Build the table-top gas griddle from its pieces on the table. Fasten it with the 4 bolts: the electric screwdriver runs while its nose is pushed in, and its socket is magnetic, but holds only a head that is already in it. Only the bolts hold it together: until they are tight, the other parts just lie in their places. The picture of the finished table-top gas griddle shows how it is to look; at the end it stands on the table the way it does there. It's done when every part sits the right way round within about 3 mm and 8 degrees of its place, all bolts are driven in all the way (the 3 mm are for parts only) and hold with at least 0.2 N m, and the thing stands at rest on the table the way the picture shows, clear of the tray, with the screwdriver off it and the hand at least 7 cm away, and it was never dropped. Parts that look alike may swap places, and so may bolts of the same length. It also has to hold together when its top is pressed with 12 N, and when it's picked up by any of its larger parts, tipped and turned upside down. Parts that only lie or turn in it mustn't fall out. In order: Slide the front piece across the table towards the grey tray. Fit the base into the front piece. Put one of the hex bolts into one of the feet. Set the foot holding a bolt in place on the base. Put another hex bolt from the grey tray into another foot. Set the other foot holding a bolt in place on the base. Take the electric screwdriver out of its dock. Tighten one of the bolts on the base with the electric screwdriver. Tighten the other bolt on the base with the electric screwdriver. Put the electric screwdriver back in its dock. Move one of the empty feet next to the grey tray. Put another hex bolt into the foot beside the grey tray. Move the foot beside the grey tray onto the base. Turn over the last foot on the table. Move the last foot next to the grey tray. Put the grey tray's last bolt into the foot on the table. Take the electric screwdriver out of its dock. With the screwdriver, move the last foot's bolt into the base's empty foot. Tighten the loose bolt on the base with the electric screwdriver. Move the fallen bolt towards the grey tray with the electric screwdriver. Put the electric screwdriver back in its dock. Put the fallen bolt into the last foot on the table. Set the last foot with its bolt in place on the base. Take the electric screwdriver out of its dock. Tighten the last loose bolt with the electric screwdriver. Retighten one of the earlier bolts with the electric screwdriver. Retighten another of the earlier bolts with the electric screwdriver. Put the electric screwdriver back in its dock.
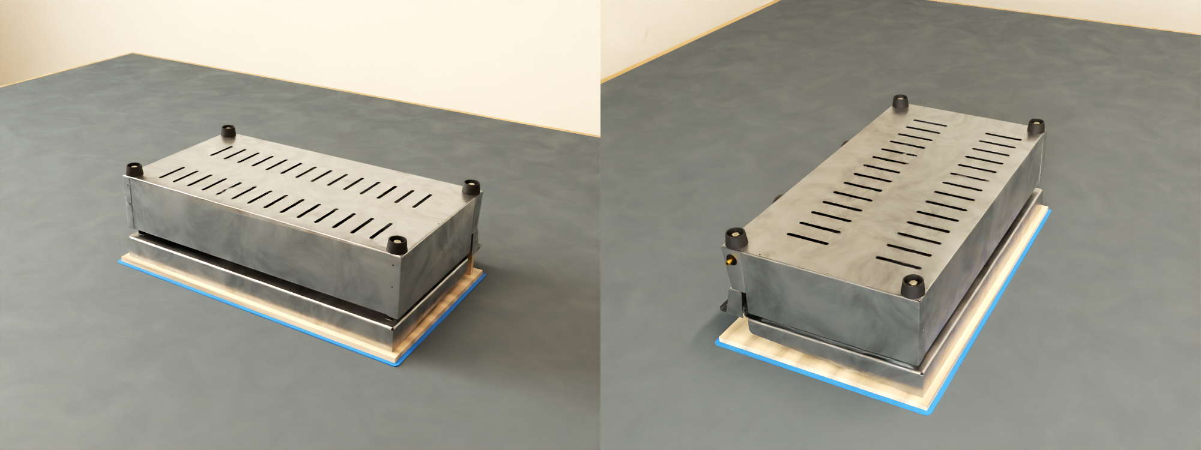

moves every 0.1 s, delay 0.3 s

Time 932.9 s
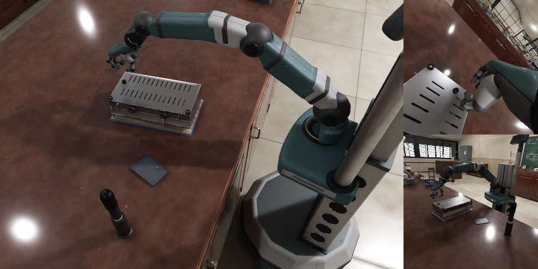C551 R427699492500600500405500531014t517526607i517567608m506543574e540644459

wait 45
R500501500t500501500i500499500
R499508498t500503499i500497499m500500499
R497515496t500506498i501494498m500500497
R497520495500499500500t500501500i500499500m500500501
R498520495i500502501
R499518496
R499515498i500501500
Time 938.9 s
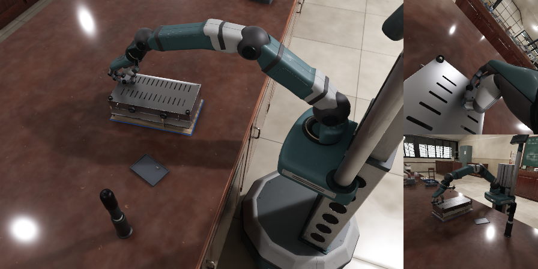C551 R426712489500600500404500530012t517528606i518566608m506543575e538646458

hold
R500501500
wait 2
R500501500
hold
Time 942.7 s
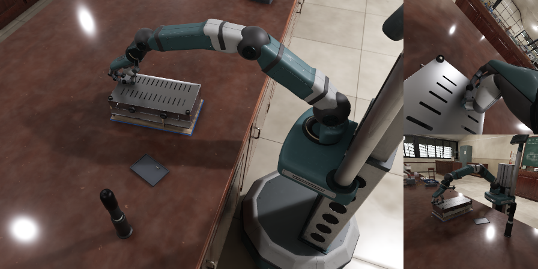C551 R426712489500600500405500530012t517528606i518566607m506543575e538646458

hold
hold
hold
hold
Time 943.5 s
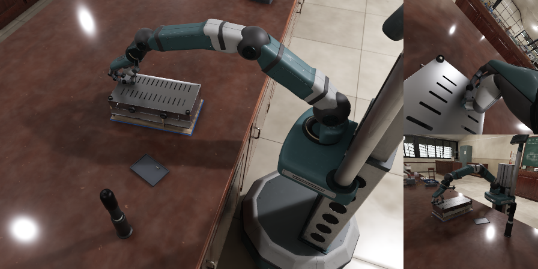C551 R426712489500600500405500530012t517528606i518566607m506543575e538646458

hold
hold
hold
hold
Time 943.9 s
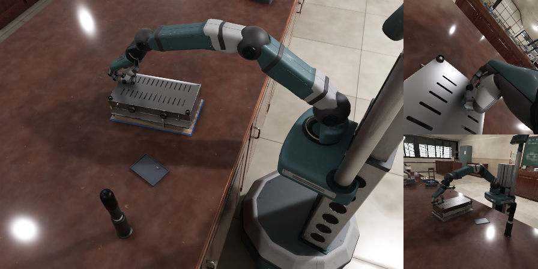C551 R426712489500600500405500530012t517528606i518566607m506543575e538646458

hold
hold
hold
R500501500
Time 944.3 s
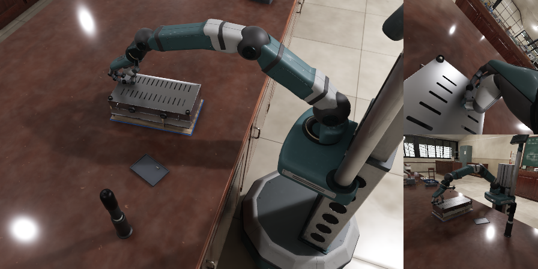C551 R426712489500600500405500530012t517528606i518566607m506543575e538646458

Rt500505500i500496500
hold
Ri500496500
Ri500496501
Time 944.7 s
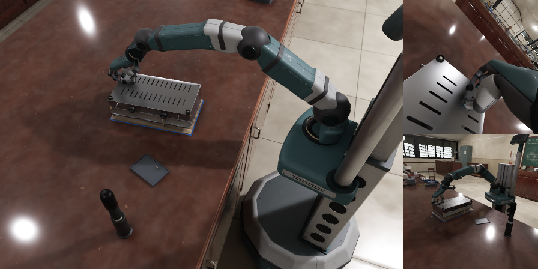C551 R426712489500600500405500530011t517529606i518565607m506543575e538646458

Ri500496501
Rt500502500i500495500
R500501499t500503500i500495500
Rt500502500i500497500
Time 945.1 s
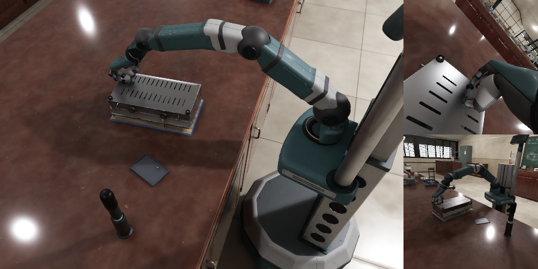C551 R426712489500600500405500530005t517533606i518561608m506543574e538646458

Rt501502499i501497499m500500499
R500502500t501502498i501497498m500500497
hold
Rt500501500m500500497
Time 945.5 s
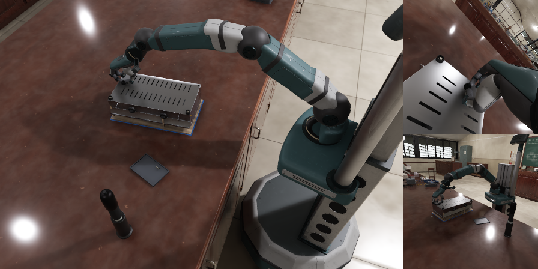C551 R426712489500600500405500530002t517534607i518557608m506543575e538646458

Rt500501500m500500497
Ri500499500m500500497
Rt500501500
Rt500501500m500500498
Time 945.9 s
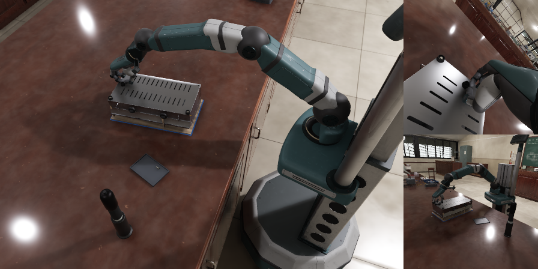C551 R426712489500600500404500530000t518536605i519554606m507543571e538646458

Rt500501500i500499500
Rt500501500
hold
Rt500501500
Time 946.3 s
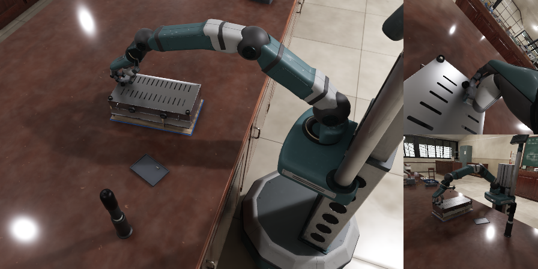C551 R426712489500600500404500530000t518537605i519554607m507543568e538646458

Ri500499500
Rt500501500
hold
Rt500501500
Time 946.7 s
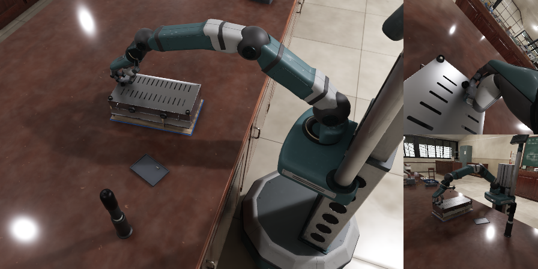C551 R426712489500600500404500530000t518537605i520553607m507543568e538646458

Rt500501500i500499500
hold
Rt500501500
Ri500499500
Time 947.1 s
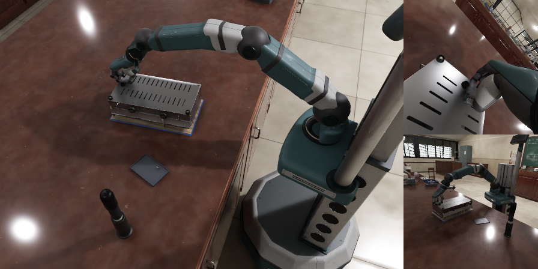C551 R426712489500600500404500530000t518538606i520552607m507543568e538646458

Rt500501500
Rt500502500i500499500
hold
hold
Ri500499499
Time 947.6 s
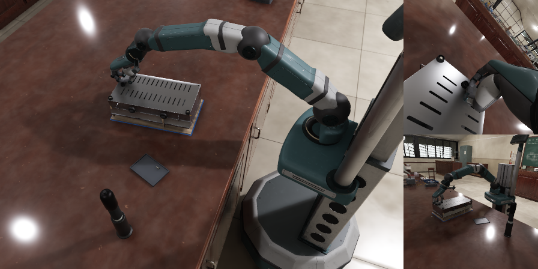C551 R426712489500600500404500530000t518539606i520551607m507543568e538646458

Rt500502499
hold
Ri500499500
hold
hold
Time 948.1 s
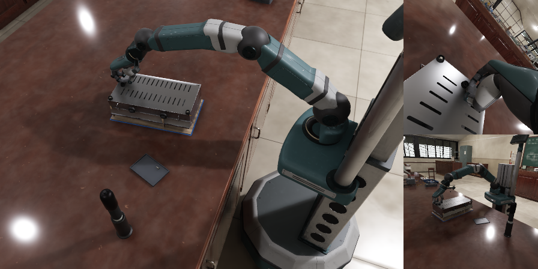C551 R426712489500600500404500530000t518540606i519551607m507543568e538646458

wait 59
R500500500t500501500i500501500m500500501
R500499500t500499500i500503500m500500504
R500497500t500488502i498516501m499500506
R500495500t500487501i498516501
R500492500m500500503
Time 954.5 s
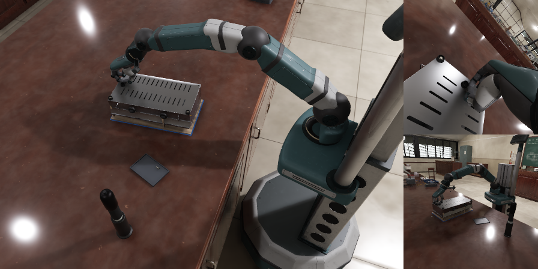C551 R426712489500600500404500530000t518540606i519551607m507543568e538646458

R500489501
R500486501
R501483501
R501482500
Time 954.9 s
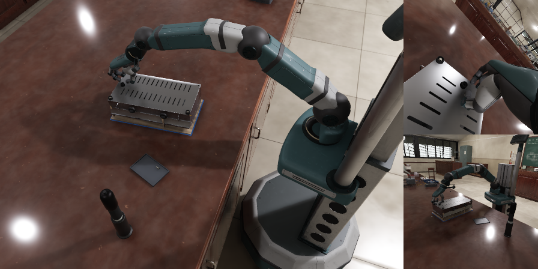C551 R426710489500600500404500530013t518528607i518567608m506543574e539645458

R500482500
R500483500
R500485499
R500490499
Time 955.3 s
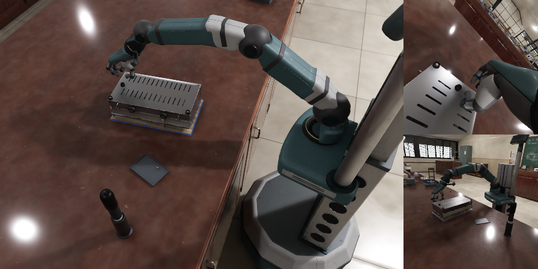C551 R426702489500600500405500530014t518527607i517567608m506543574e539644458

R500496500
hold
hold
hold
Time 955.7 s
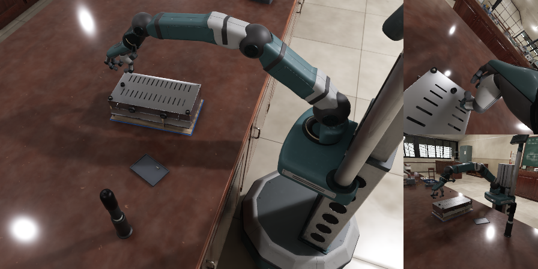C551 R426698489500600500404500530014t518527607i517567608m506543574e540644458

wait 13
Rt500497503i499503505
Rt500489512i497514514
Rt499475517i497528516
Rt499468513i500530509
Rt498474504i501518502
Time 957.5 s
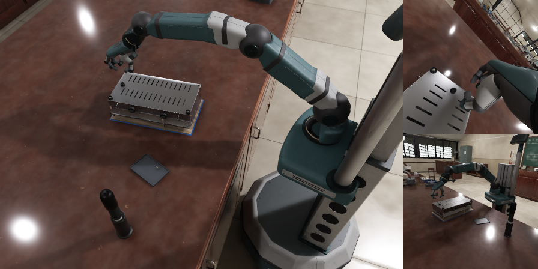C551 R426698489500600500404500530026t518519615i515578620m506543574e539644458

Rt498486498i501509498
hold
hold
hold
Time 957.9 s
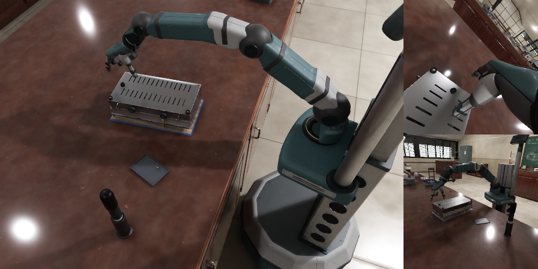C551 R426698489500600500404500530069t516490623i515603625m506543574e539644458

Rt500499500
hold
hold
hold
R501500501t500511501i500495500
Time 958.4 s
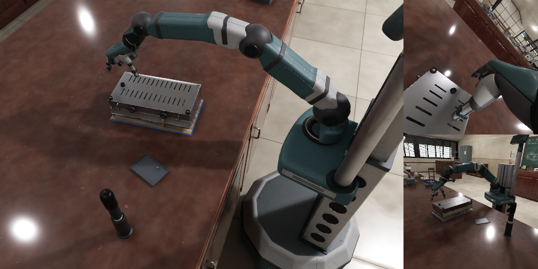C551 R426698489500600500404500530070t515487623i515601625m506543574e539644458

R509501505499503502500t500517501i500489500
R519503511498507504500t500515501
R532504519497511505500t500513500i500495498
R541506524496514506500t500513500i500492499
R546506527495516507500t500512500i500488500
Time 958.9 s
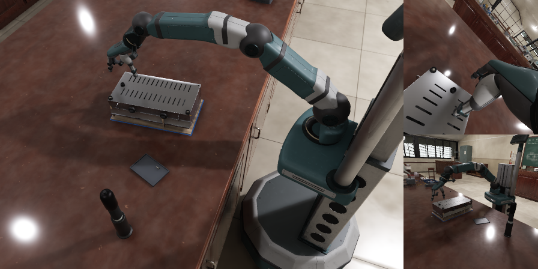C551 R428698490498600499405499532052t515501624i515591627m506543574e543639458

R548506527495516507500t500511500i500487500
R548507527495516507500t500509500i500488500
R547508527495517508500t500506499m500500499
R546508528495517508500t501520495i502480495m500500497
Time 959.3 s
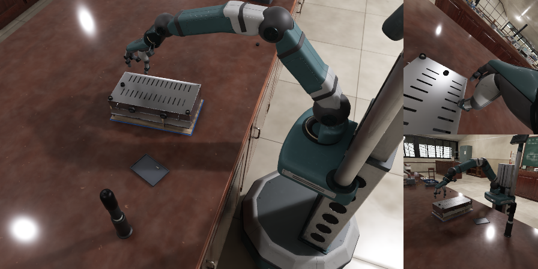C551 R447701501486599494416492553029t515517624i515578625m506543574e558626458

R545509529495517508500t503533489i505468488
R546509529496516508500t503531489i504471488m500500497
R547509529496516508500t499485504i496516505m500500502
R546509528496516508500
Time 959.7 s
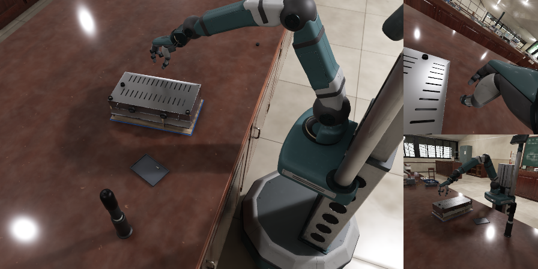C551 R463703510474596491430487570005t516532622i517561623m507543572e570619458

R545510527496516508500
R545510527496516508500
R545511527496516509500
R545511527497517509500
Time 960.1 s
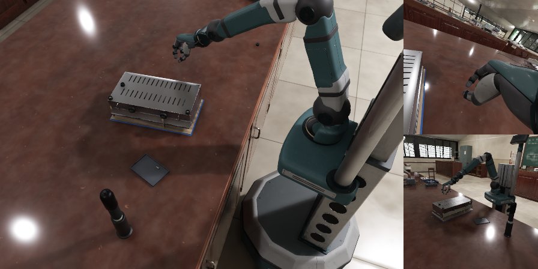C551 R483707523459591494453484587015t515526624i516569625m507543574e579616458

R545511526497516509500
R544510525498516509500
R544510525498516510500
R544510525498516510500
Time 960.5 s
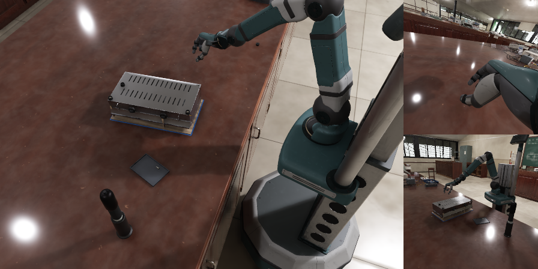C551 R498711532448585500474484595018t515524624i516570625m507543574e584615459

R544510525498516510500
R545511525499516510500
R545511524499516510500
R546511524499516510500
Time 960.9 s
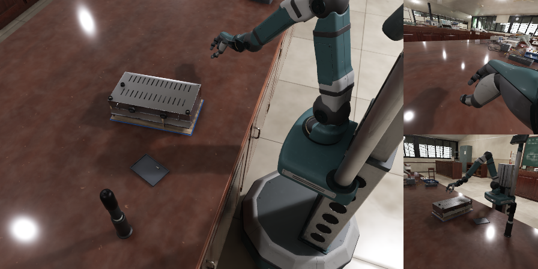C551 R518715543436576512502486599018t515524624i516570625m507543574e587615462

R546510525500516510500
R546511526500516510500
R545512526500516511500
R545512525501516511500
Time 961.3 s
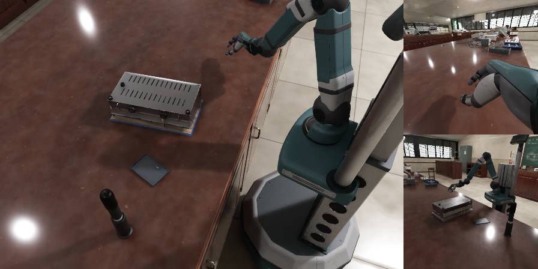C551 R533718552430567524523489597018t515524624i516570625m507543574e589616468

R545511525502515511500
R543511524502514511500
R540512523502513510500
R533510518501510508500
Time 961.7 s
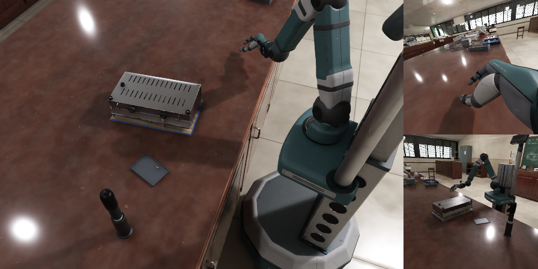C551 R551723562428556541545494589018t515524624i516570625m507543574e592620478

R524507513501508506500
R514503507
hold
hold
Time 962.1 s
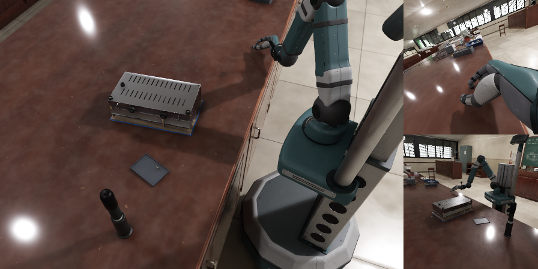C551 R565726571429545554560499580018t515524624i515570625m507543574e594625486

hold
hold
hold
hold
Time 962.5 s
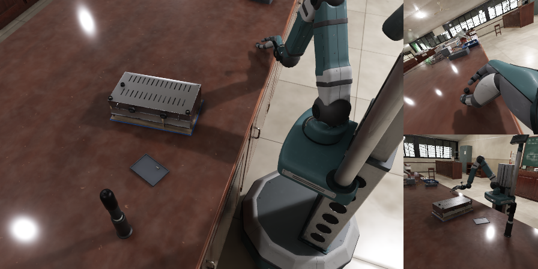C551 R567727572429544556562500579018t515524624i516570625m507543574e595625487

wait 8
R499503504
R498508511
R497511515
R497510514
R498506510
hold
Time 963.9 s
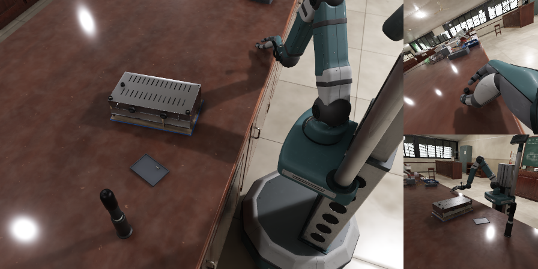C551 R567729575429544555562500579018t515524624i515570625m507543574e594628490

R500501501
hold
hold
hold
